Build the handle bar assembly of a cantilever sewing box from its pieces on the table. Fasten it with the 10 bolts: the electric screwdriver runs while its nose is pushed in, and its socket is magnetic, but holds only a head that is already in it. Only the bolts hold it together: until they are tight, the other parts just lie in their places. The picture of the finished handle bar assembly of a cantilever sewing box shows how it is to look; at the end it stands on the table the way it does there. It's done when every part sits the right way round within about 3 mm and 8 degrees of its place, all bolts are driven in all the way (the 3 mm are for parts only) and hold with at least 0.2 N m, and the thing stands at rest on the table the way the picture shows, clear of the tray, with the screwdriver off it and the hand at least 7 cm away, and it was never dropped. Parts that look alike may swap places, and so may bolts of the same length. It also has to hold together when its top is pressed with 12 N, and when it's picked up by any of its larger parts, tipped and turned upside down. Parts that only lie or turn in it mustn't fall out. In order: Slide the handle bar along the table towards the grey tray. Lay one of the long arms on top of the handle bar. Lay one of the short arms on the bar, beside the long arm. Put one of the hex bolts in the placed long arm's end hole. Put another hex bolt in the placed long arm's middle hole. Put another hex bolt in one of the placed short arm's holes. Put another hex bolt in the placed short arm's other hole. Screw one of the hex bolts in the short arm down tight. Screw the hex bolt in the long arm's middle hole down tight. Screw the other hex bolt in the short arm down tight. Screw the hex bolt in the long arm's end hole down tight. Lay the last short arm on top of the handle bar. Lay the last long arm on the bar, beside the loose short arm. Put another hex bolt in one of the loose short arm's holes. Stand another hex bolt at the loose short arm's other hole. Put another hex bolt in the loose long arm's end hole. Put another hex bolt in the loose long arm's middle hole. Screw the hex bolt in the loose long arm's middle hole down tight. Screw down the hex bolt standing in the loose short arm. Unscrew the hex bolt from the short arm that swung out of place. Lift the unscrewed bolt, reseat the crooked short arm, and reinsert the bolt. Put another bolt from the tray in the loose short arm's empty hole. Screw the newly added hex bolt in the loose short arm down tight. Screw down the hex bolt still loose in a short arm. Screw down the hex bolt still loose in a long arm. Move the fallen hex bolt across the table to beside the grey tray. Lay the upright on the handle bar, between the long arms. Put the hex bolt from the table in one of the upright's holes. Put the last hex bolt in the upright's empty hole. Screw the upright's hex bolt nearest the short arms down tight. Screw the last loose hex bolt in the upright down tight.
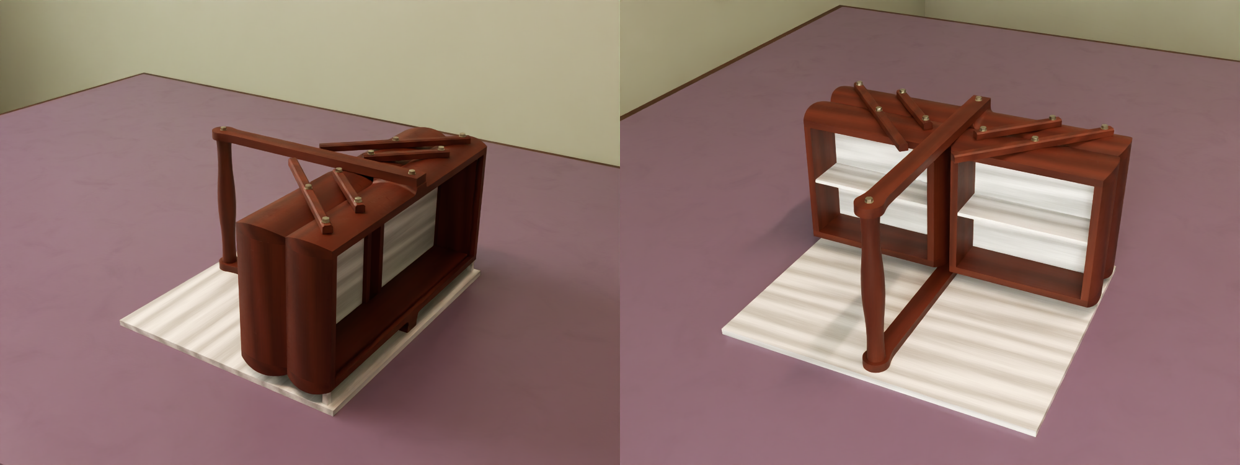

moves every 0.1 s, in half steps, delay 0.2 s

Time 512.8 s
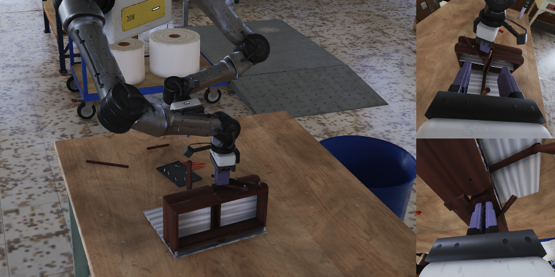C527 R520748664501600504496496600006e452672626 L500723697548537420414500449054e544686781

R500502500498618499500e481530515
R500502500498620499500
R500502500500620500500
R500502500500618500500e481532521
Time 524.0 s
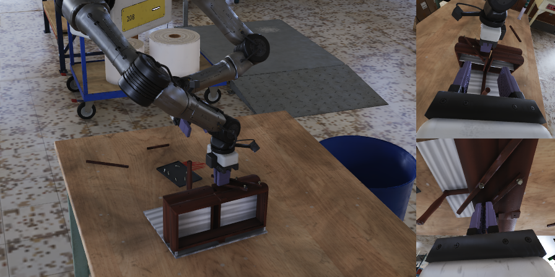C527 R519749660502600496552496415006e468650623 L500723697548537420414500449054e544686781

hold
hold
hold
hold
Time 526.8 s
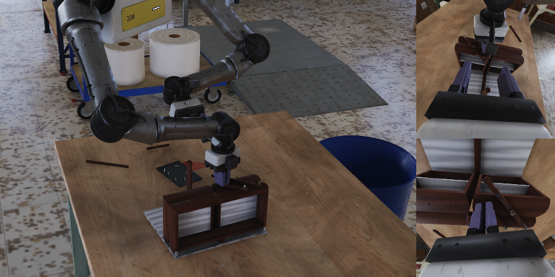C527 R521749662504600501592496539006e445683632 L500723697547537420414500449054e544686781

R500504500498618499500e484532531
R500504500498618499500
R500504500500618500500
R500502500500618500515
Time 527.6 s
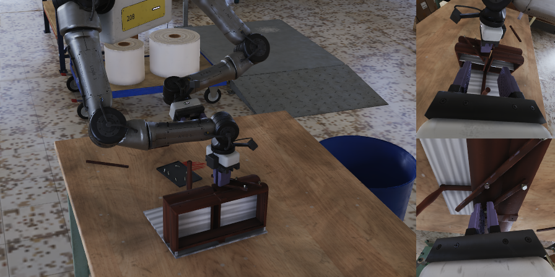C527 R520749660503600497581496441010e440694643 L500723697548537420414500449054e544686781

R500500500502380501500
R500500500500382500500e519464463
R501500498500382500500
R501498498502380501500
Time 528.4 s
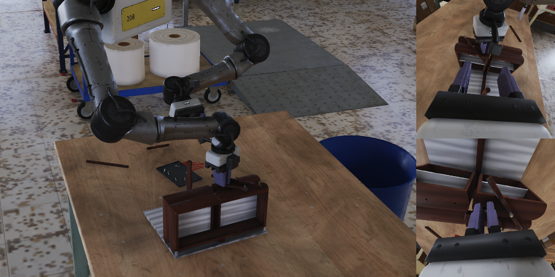C527 R521749663502600503539496592010e447680630 L500723697548537420414500449054e544686781

R499500502500380500500
R499500502500382500500e522468484
R501500498500382500500
R501500498500380500500
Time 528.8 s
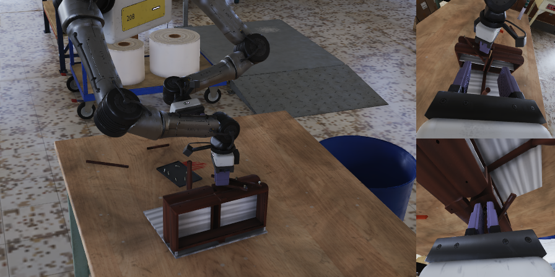C527 R519749664500600504462496593010e451673626 L500723697548537420414500449054e544686781

R500500500502380501500
R502500501500382500500
R502500501500382500500e525468493
R499500502499380502500
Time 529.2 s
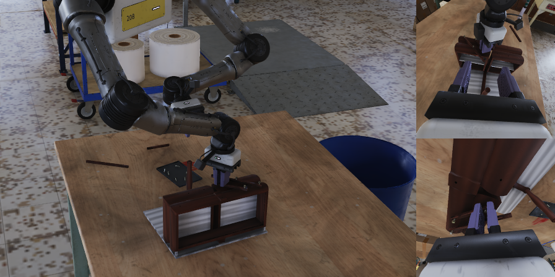C527 R518749663497600502404497529010e455667624 L500723697548537420414500449054e544686781

R500500500500380500500
R500500500500380500500
R500500500500380500500
R500500500500382500500e523470499
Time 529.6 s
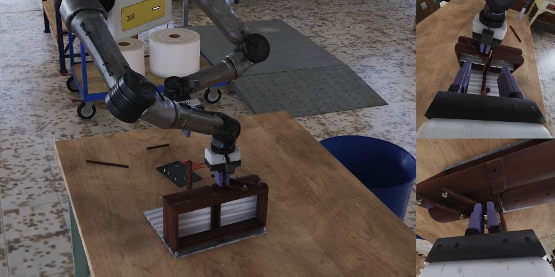C527 R517749662497600498425496434010e460660623 L500723697548537420414500449054e544686781

R500498500500382500500
R500498500500380500490
R500500500500380500500
R500500500500382500500
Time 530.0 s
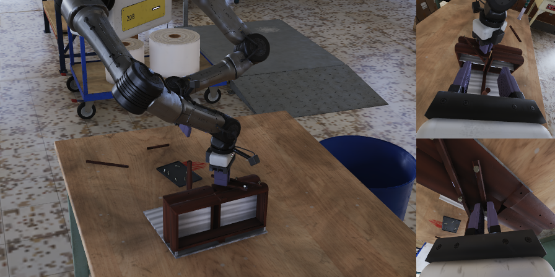C527 R518749660499600496494496400010e464655623 L500723697548537420414500449054e544686781

R500500500500412500500
R500500500500460500500
hold
hold
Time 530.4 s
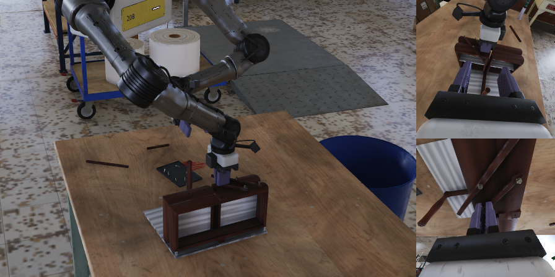C527 R519749660502600496553496415006e467651623 L500723697548537420414500449054e544686781

hold
hold
hold
hold
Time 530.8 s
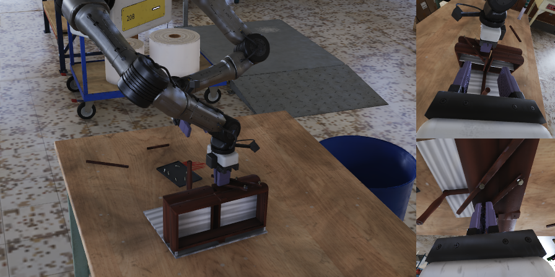C527 R519749660502600496553496415006e467651623 L500723697548537420414500449054e544686781

hold
hold
hold
R502500501500518500500e504498501
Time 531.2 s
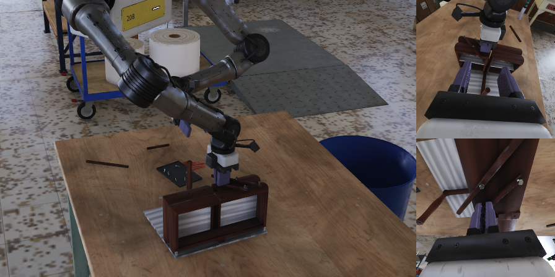C527 R519749660502600496553496415006e467651623 L500723697548537420414500449054e544686781

R502502501500564500500
R502502501500602500500
R502502501500616500500
R500502500500620500500
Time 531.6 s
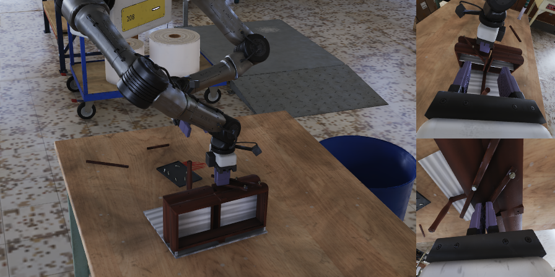C527 R518749660500600496513496401006e466653623 L500723697547537420414500449054e544686781

R500502500501620498500e480524498
R500502500501620498500
R500502500500620500500
R500502500500620500500
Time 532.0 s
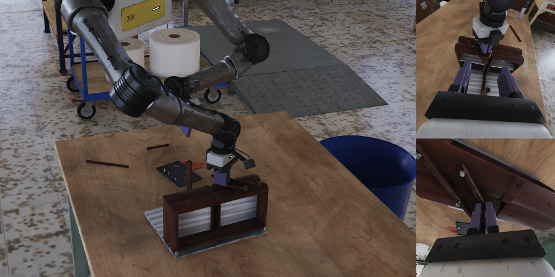C527 R517749662497600498423497436006e461659622 L500723697547537420414500449054e544686781

R500502500500618500500
R500502500500618500500e483524507
R502502501500618500500
R502502501500618500500
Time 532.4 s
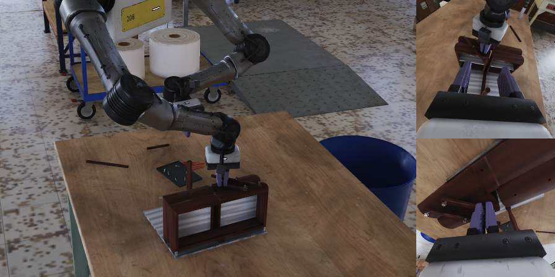C527 R518749663496600501402496520006e456665623 L500723697548537420414500449054e544686781

R502502501501620498500
R502502501501620498500
R502502501500618500500e484528512
R503502500500618500500
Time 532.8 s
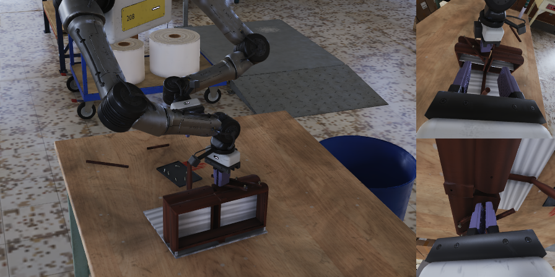C527 R519749664499600504454496589006e452672626 L500723697547537420414500449054e544686781

R503502500501620498500
R502502501500620497500
R502502501498618499500e484530518
R502502501500618500500
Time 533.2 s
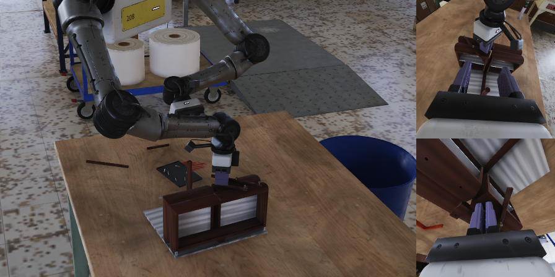C527 R520749663502600504530496595006e448678629 L500723697547537420414500449054e544686781

R502500501501620498500
R502500501501620498500e482532524
R500500500500618500500
R500500500500618500500
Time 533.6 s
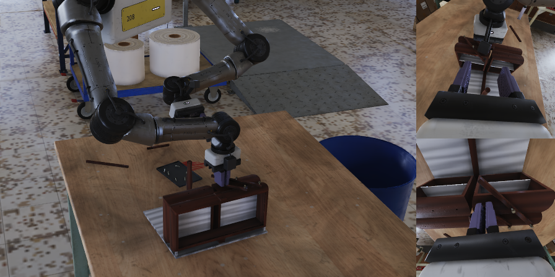C527 R521749661504600501597496525006e444685634 L500723697547537420414500449054e544686781

R500500500500618500500
R500500500500618500500e485530535
R500500500500620500500
R500502500500582500514
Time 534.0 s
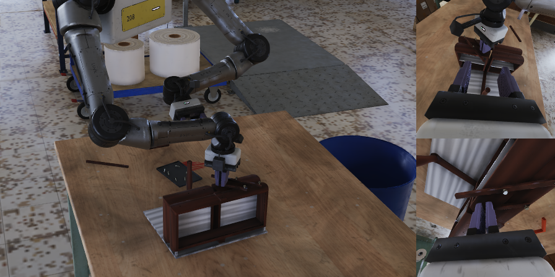C527 R520749660503600498586496450006e440692641 L500723697548537420414500449054e544686781

R500500500499490502504
R500500500498414499500e513472467
R501500498498386499500
R498500499500380500500
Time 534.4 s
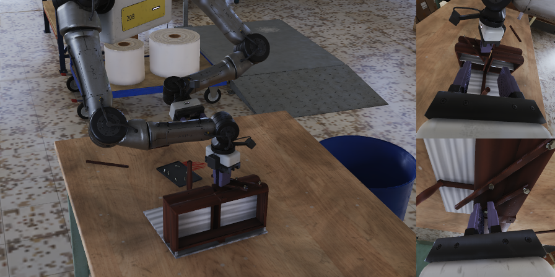C527 R520749660503600497584496446010e440692641 L500723697548537420414500449054e544686781

R499500502502380501500
R500500500502382501500e519464466
R500500500500382500500
R500500500500382500500
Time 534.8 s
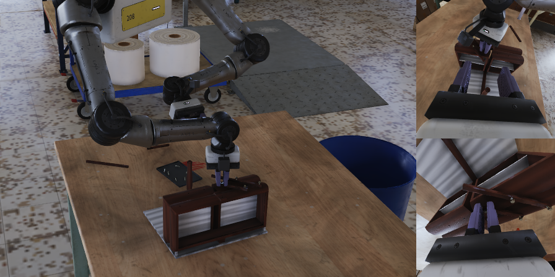C527 R521749662504600501591496542010e444685634 L500723697547537420414500449054e544686781

R500500500500382500500
R501500498500382500500e523466477
R500500500500382500500
R500498500500382500500
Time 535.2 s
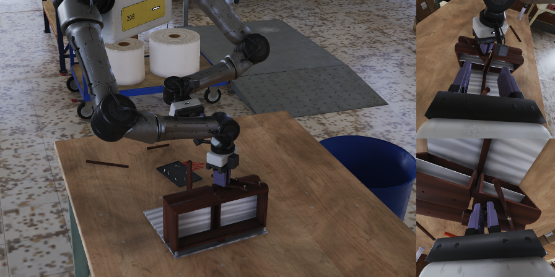C527 R521749663503600503535496594010e448678629 L500723697547537420414500449054e544686781

R500498503502382501500
R502500501499382502500e522466487
R500500500500380500500
R500500500500380500500
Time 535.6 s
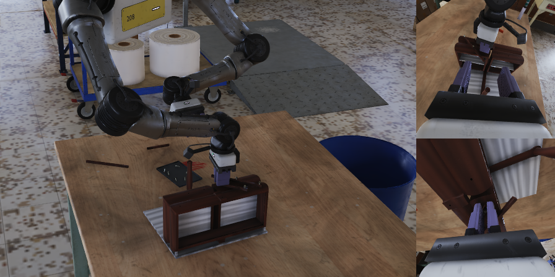C527 R519749664499600503440496580010e452671625 L500723697548537420414500449054e544686781

R498500499500382500500
R500500500500382500500e524468491
R500500500500382500500
R502500501500382500500
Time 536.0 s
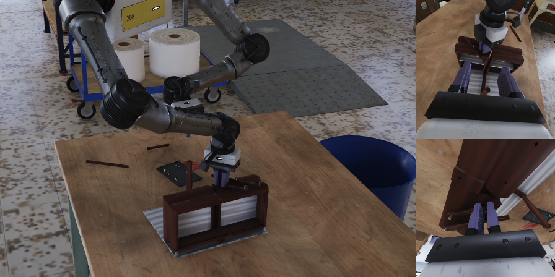C527 R517749663497600501401497514010e456665623 L500723697547537420414500449054e544686781

R499500502500382500500
R500500500500382500500
R501500498500382500500
R500500500500382500500e524470500
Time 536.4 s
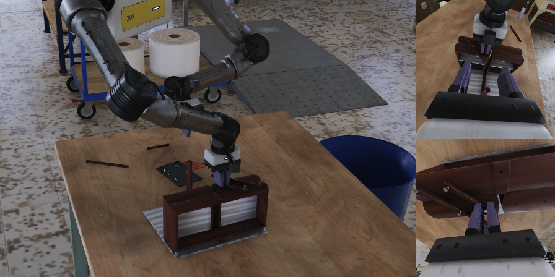C527 R517749661497600498435497424010e460659623 L500723697548537420414500449054e544686781

R499500502500382500500
R500500500500380500490
R500500500500380500500
R500500500500400500500
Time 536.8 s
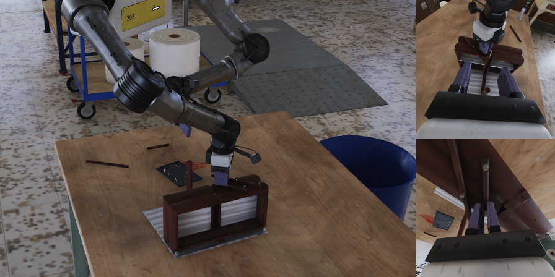C527 R518749660500600496507496400010e465654623 L500723697548537420414500449054e544686781

R500500500500446500500
hold
hold
hold
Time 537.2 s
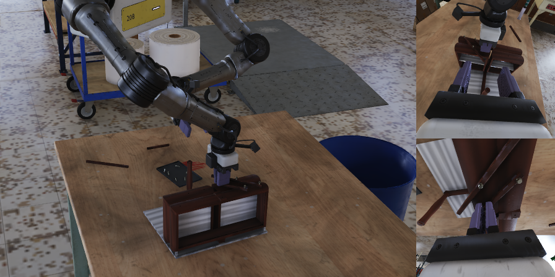C527 R519749660502600497551496414006e467651623 L500723697548537420414500449054e544686781

hold
hold
R500502503500500500500
hold
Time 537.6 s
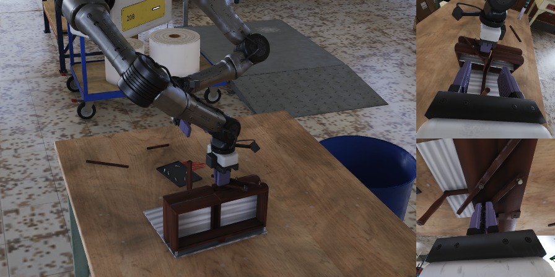C527 R519749660502600497551496414006e467651623 L500723697548537420414500449054e544686781

hold
hold
hold
R499502502500520500500
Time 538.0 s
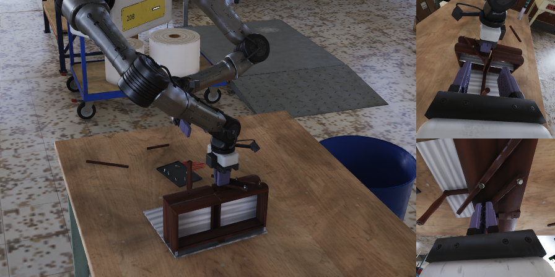C527 R519749660502600496552496414006e467651623 L500723697548537420414500449054e544686781

R500502503500566500500e493510499
R500504503500604500500
R500504503500618500500
R499502502501622498500
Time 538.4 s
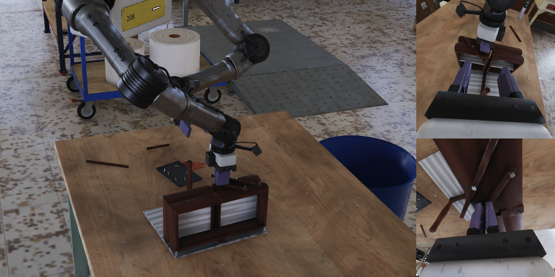C527 R518749660500600496512496401006e466653623 L500723697547537420414500449054e544686781

R499504502501622498500e479526500
R500504500500622500500
R499504502502620501500
R499504502500622500500
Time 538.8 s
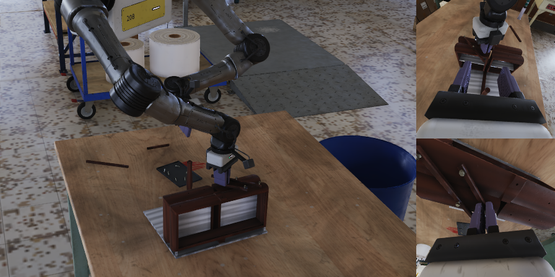C527 R517749662497600498422496437006e461658623 L500723697548537420414500449054e544686781

R499504502500622500500
R500504500500622500500e482526505
R500502500501620498500
R500502500500620500500
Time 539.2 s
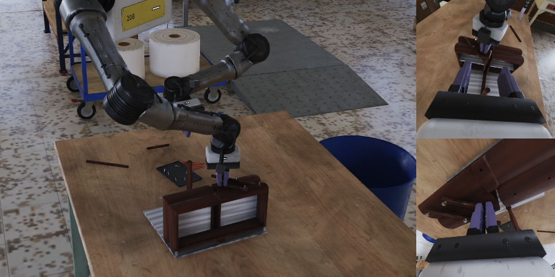C527 R518749663497600501402496521006e457665623 L500723697547537420414500449054e544686781

R500502500500622500500
R500502500500622500500e482530511
R500502500501620498500
R500502500500620500500
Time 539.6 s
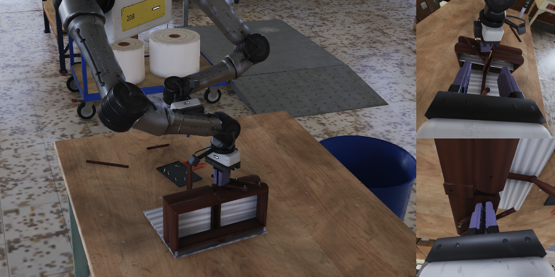C527 R519749664499600503447496584006e452671625 L500723697547537420414500449054e544686781

R500504503500620500500
R499504502500618500500e483530517
R499502502501618498500
R500502500501618498500
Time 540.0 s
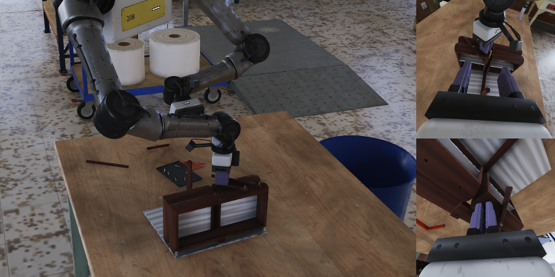C527 R521749663502600503543496590006e448678629 L500723697548537420414500449054e544686781

R500502500500620500500
R500502500500620500500e483530525
R500502500500620500500
R500502500500618500500
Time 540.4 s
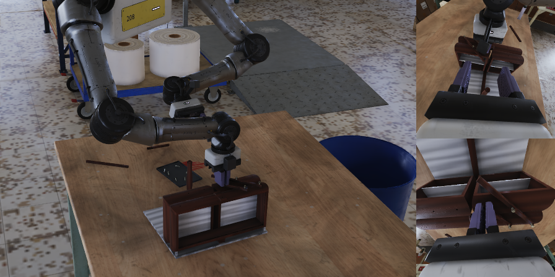C527 R521749661504600501594496533006e444685634 L500723697548537420414500449054e544686781

R500502500500618500500e484534531
R500502500498618499500
R500502500500618500500
R500502500500582500514
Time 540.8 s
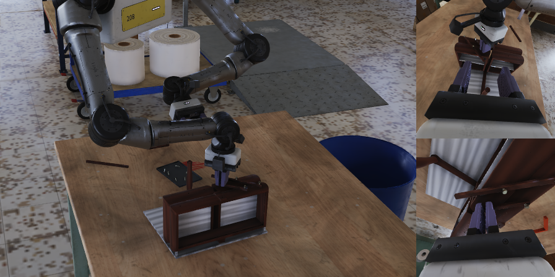C527 R520749660503600497579496439006e441692641 L500723697547537420414500449054e544686781

R500500500500492500504
R500500500498414499500
R500500500498384499500
R500500500500380500500
